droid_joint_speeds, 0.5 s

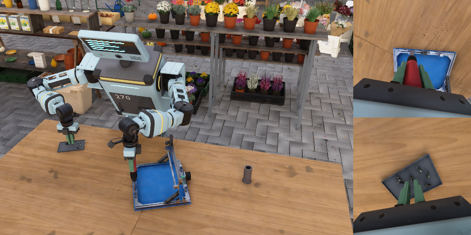R joints 98 66 -84 132 -106 85 -122, 372 -278 33, -2 -1 -100, -13 99 0, 11. L joints 118 29 -76 68 82 -99 143, 642 227 176, 5 1 -100, -96 -27 -5, 31. Torso joints 363. Base. Camera 1747 778 1190, -81 -25 -53, -28 96 -2

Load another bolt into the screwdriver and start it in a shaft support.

[0.00, 0.00, 0.00, 0.00, 0.00, 0.00, 0.00, 0.90, -0.01, 0.00, 0.00, 0.00, -0.01, 0.01, 0.00, 1.00, 0.000, 0.000, 0.000, 0.000]
